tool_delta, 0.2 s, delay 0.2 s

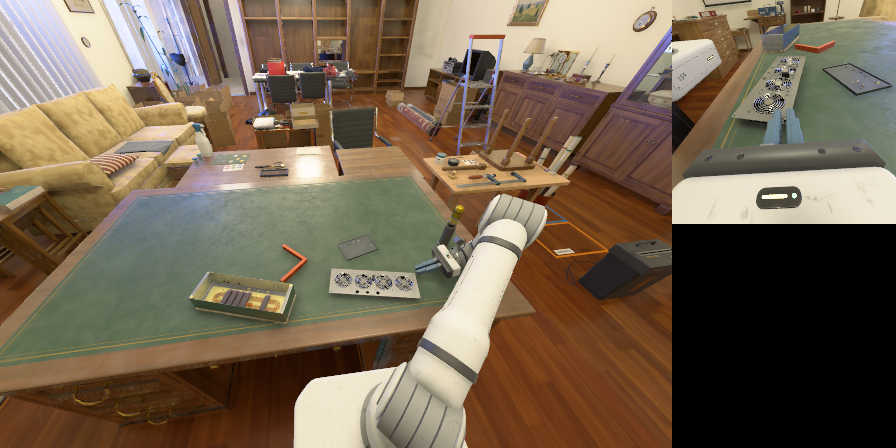R 302 663 498, -94 29 -18, -19 -1 98, 6. Base. Camera 709, 0 66 75, 100 0 0

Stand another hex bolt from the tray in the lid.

R500500512500500500499 B500500500
